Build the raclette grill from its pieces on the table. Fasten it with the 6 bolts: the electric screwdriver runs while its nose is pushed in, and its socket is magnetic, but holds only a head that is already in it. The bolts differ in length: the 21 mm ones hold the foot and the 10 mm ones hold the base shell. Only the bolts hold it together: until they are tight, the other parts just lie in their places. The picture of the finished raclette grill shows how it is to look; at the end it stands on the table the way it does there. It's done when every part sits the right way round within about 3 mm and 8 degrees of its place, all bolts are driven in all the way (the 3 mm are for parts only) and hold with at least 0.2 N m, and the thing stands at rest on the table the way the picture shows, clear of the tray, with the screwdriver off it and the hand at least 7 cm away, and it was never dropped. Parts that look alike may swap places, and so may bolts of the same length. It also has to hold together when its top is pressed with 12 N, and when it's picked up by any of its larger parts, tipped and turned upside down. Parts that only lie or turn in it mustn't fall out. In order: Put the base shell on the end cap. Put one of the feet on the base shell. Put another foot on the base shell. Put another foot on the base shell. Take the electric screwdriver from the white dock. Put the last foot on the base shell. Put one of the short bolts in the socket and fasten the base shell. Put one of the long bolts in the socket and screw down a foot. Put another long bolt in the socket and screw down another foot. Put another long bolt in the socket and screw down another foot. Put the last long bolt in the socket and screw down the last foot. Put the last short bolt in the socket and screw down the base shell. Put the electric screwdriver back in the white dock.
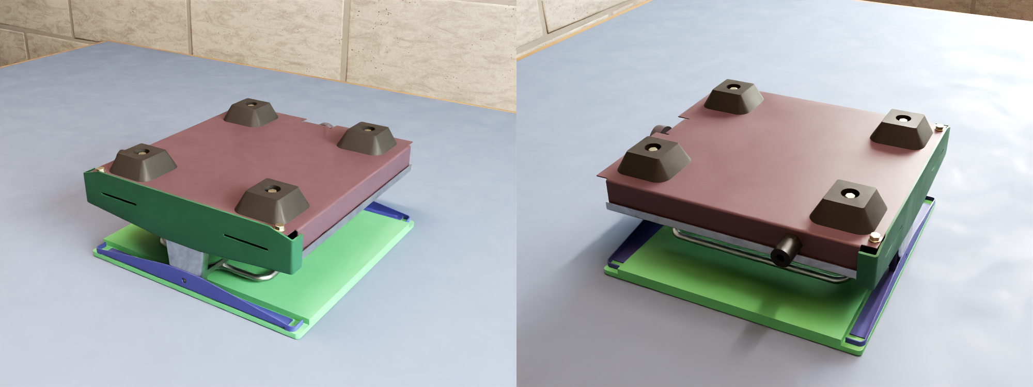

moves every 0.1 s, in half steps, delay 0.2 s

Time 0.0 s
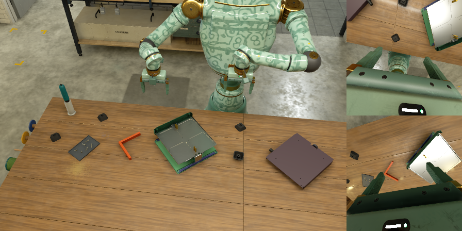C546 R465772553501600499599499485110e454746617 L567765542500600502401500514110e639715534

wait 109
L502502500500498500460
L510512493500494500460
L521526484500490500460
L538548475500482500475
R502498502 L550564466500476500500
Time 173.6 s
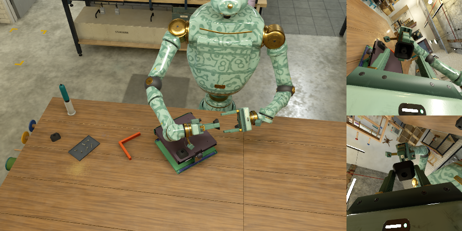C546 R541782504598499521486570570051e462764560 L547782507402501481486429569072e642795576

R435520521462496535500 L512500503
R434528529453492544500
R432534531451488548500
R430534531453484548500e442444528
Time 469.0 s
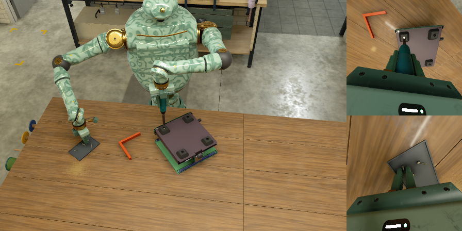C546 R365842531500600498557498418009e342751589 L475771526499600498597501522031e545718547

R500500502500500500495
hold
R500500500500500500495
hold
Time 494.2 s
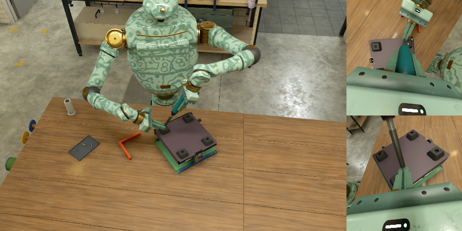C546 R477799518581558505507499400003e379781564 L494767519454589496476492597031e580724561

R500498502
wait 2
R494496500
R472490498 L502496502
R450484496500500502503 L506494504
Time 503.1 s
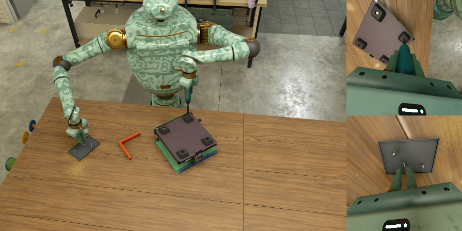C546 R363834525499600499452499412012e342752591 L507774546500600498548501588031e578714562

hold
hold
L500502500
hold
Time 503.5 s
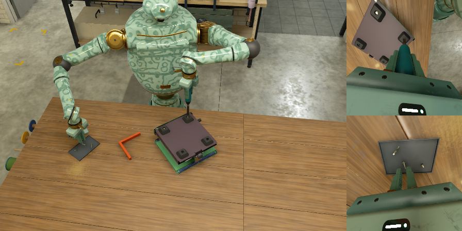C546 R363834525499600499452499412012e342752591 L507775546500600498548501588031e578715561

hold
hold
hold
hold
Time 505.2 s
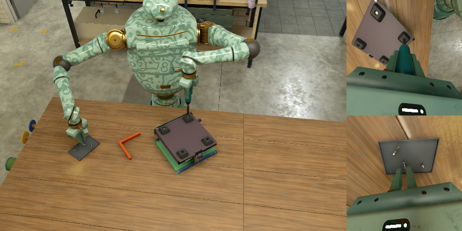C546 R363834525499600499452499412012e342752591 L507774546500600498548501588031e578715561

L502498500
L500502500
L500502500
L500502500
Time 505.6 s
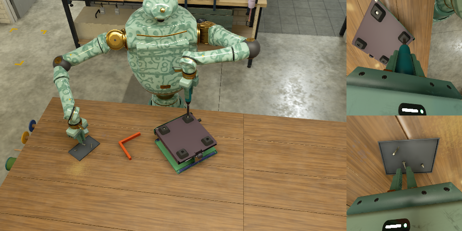C546 R363834525499600499452499412012e342752591 L508774546500600498548501588031e578715561

hold
hold
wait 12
L500502502
L502506504
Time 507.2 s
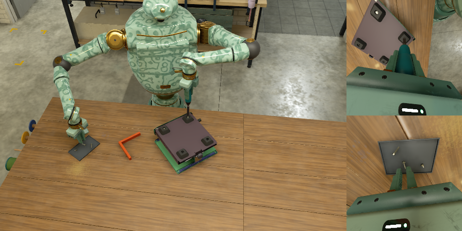C546 R363834525499600499452499412012e342752591 L507775546500600499548501588031e578715561

L502510504
L502510502
L502508502
hold
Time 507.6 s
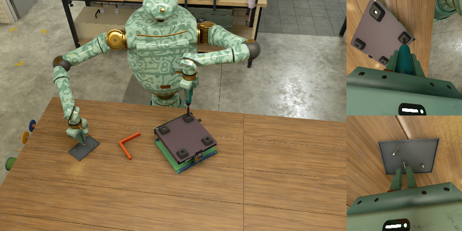C546 R363834525499600499452499412012e342752591 L508777546500600498548501588031e579716561

hold
L498498500
hold
hold
hold
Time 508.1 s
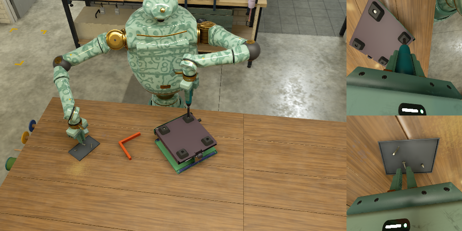C546 R363834525499600499452499412012e342752591 L508778546500600498548501588031e579717561

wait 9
L500500500
L498502500
L498502502
L500502504
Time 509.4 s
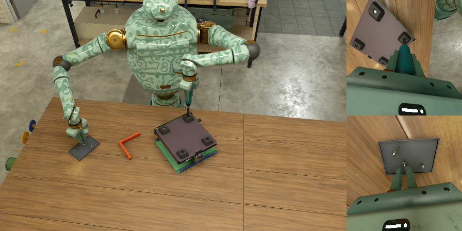C546 R363834525499600499452499412012e342752591 L508778546501600499548501588031e579717561

L504502504
L506500502
L506500498
L502502496
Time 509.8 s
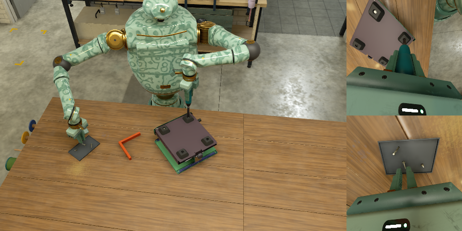C546 R363834525499600499452499412012e342752591 L508778546500600498548502588031e579717561

L498502496
L496502498
L494500500
L496500504
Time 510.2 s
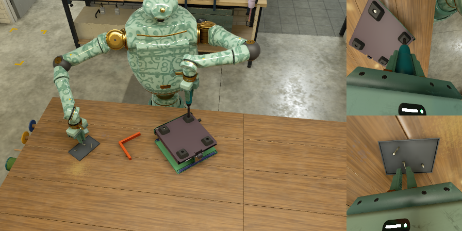C546 R363834525499600499452499412012e342752591 L508778546501600499548500588031e579717561

hold
L502500504
hold
L502500502
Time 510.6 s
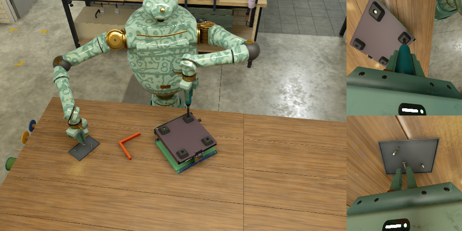C546 R363834525499600499452499412012e342752591 L508778546501600498548501588031e578717561

hold
hold
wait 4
Le496482502
hold
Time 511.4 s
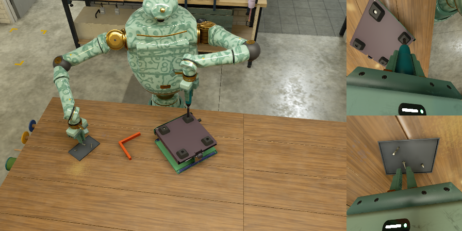C546 R363834525499600499452499412012e342752591 L508778546500600498548502588031e579717561

L500502500
hold
hold
L502500502
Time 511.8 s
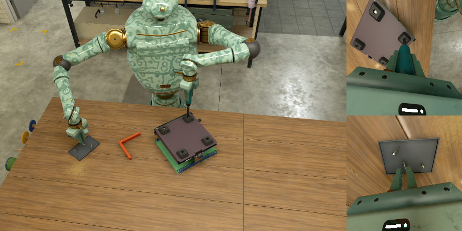C546 R363834525499600499452499412012e342752591 L508778546500600498548502588031e579715561

hold
hold
hold
L502504500
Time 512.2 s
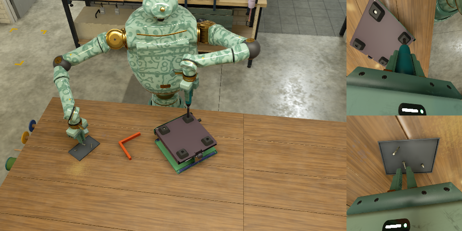C546 R363834525499600499452499412012e342752591 L508778546500600498548502588031e579715562

L502506502
hold
hold
L500506500
hold
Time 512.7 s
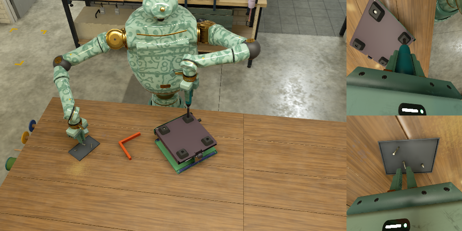C546 R363834525499600499452499412012e342752591 L508778546500600498548502588031e579716562

L502506502
L502506502
hold
hold
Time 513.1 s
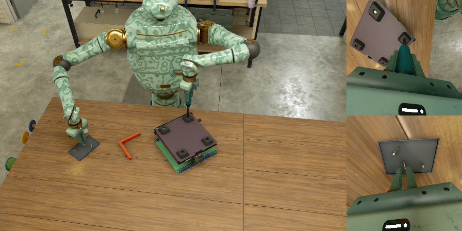C546 R363834525499600499452499412012e342752591 L508779546500600498548502588031e579716561

L502506502
hold
L502506502
hold
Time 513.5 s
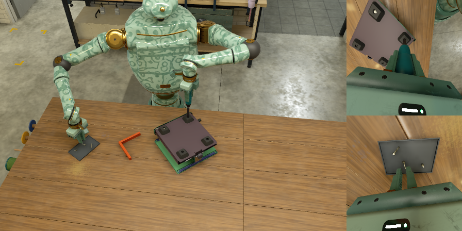C546 R363834525499600499452499412012e342752591 L508779546500600498548502588031e579716561

L500506500
hold
L502506502
L502506502
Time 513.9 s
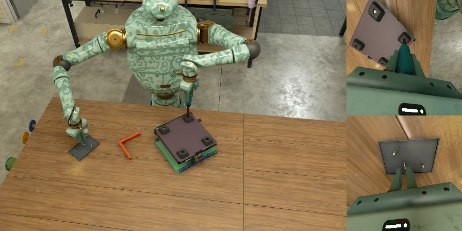C546 R363834525499600499452499412012e342752591 L508779546500600498548502588031e579716561

hold
hold
hold
hold
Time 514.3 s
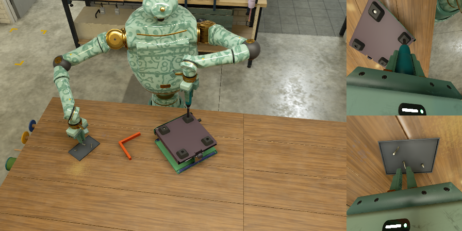C546 R363834525499600499452499412012e342752591 L508779546500600498548502588031e579716561

L502506500
hold
L502506502
L502506502
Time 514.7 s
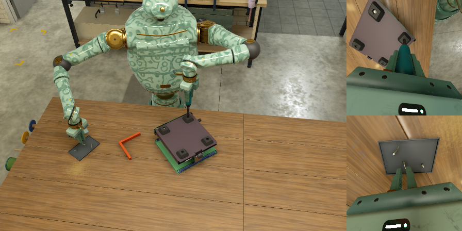C546 R363834525499600499452499412012e342752591 L508780546500600498548502588031e579716561

hold
L502508500
hold
hold
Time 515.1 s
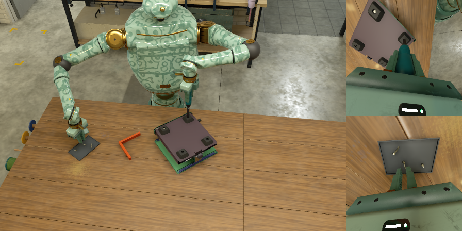C546 R363834525499600499452499412012e342752591 L508780546500600498548502588031e579717561

hold
hold
hold
L502506502
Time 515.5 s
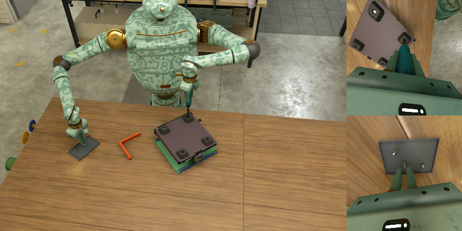C546 R363834525499600499452499412012e342752591 L508780546500600498548502588031e579717561

hold
hold
hold
hold
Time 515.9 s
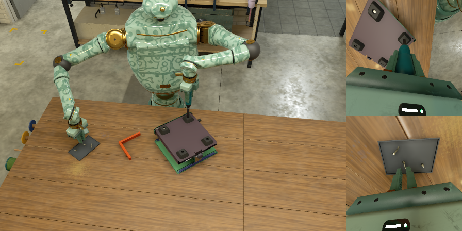C546 R363834525499600499452499412012e342752591 L508780546500600498548502588031e579717561

hold
hold
L502508502
hold
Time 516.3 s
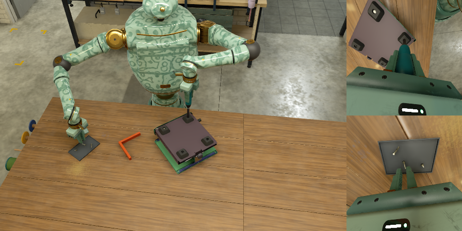C546 R363834525499600499452499412012e342752591 L508780546500600498548502588031e579717561

hold
hold
hold
hold
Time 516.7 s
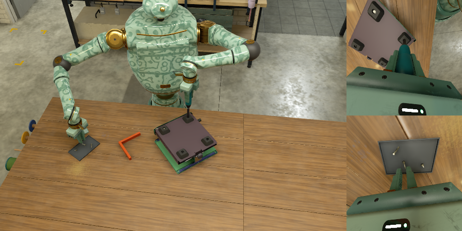C546 R363834525499600499452499412012e342752591 L508781546500600498548502588031e579717561

hold
hold
Le494482498
hold
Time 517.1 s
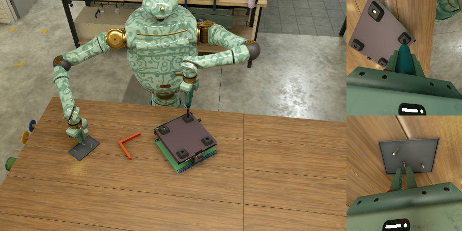C546 R363834525499600499452499412012e342752591 L508781546500600498548502588031e579717561

hold
hold
L502506502
hold
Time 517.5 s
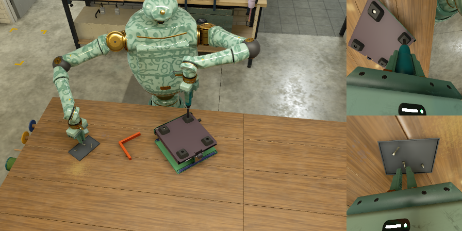C546 R363834525499600499452499412012e341753591 L508781546500600498548502588031e579715561

hold
hold
hold
hold
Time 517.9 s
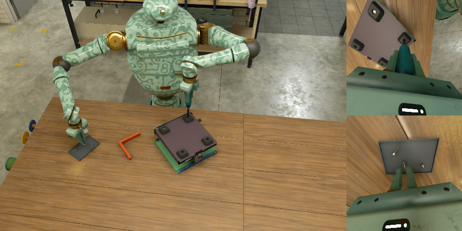C546 R363834525499600499452499412012e341753591 L508781546500600498548502588031e579715561

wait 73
R500500500
R500504500500502502500 L502502502
R500512500500504502500 L500500502
R500522500500506500500 L500496502
R500528500 L500488502
R500526500500502500500 L500472504
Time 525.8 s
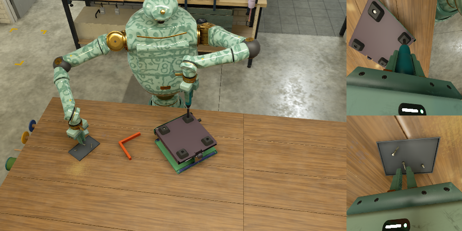C546 R363836525499600499450498413012e342754590 L508780546500600498548502588031e578714562

R500520502 L500454504
R500514504 L500452502
R500508502 L500462500
R500504502 L500478498
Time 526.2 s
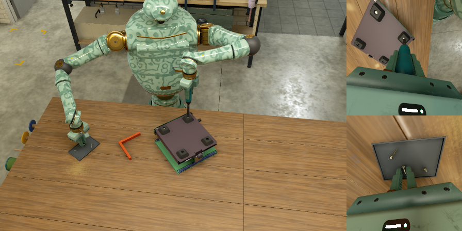C546 R363841525499600499449499414012e343757589 L508774546500600499548501588031e578711563

hold
hold
R500504502500500500495
hold
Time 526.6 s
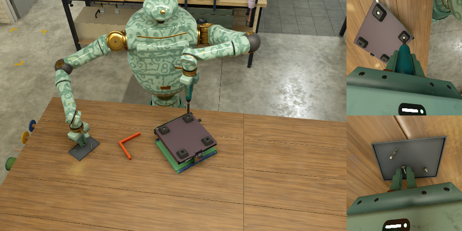C546 R363842525499600499449498414012e343757590 L508770546500600499548501588031e578708564

hold
R500504500498500500494
hold
R498504498500500500500
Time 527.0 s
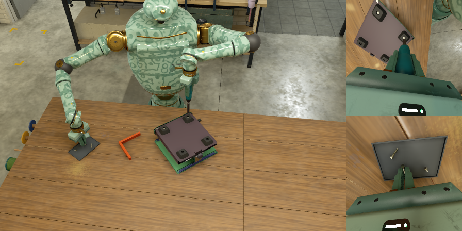C546 R363842526499600499449499414002e343757590 L508770546500600498548501587031e578708564

hold
hold
hold
hold
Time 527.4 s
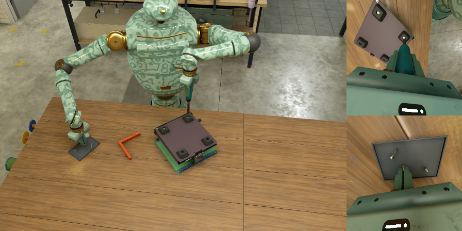C546 R363842525499600499449499414002e343757590 L508770546500600498548501588031e578708564

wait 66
R500498500 L496492496500498504500
R500488498 L491482485499492510500
R510470499500498498500 L481476465500484522500
R534452501500494496500 L469478438501474536500
R564450499499490492500 L462484419503468544500
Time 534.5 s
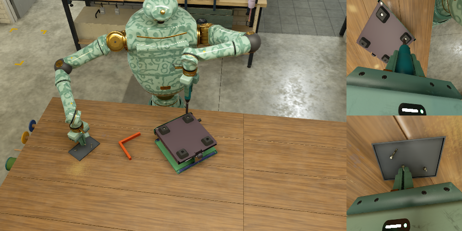C546 R363840525499600499449498414002e343756590 L506768544495600498545504589031e579708564

R590460495501486486500 L459492409504466548500
R606466494501482484500 L462496417505470542500
R616464493501480482500 L469502438504478532500
R620464491499480482500 L481502465501486520500
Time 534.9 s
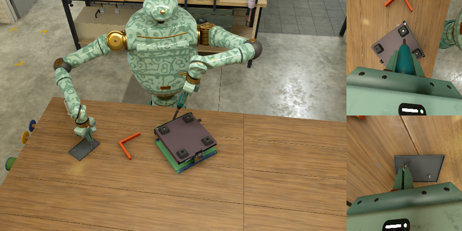C546 R378831525506600499456502410002e342755589 L498766527465594497521511597031e581717563

R618468489499482482500 L493500486501494510500
R616470489499482482500 L498498498
R610470492497482482500
R610470494497480482500
